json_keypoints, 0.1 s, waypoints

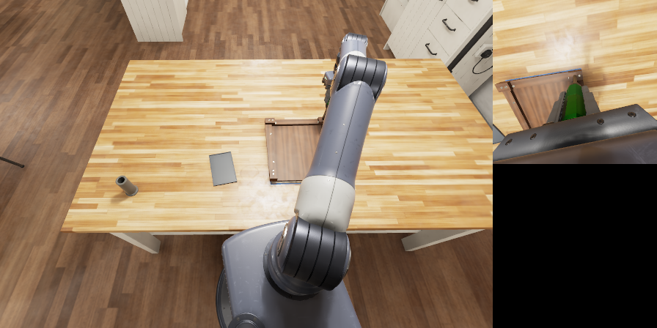R 622 -353 919, -1 0 -100, -6 -100 0, 30. Base. Camera 7 138 1581, 50 -11 -86, -22 -98 0
{"arm": {"points": [622.9, -353.8, 1039.0, 623.1, -328.7, 919.1, 620.0, -378.2, 919.0]}, "base": [0.0, 0.0, 0.000]}

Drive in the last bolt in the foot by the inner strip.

{"arm": {"points": [620.0, -353.2, 1032.2, 620.8, -343.0, 912.3, 619.5, -362.9, 912.2]}, "base": [0.0, 0.1, 0.000]}
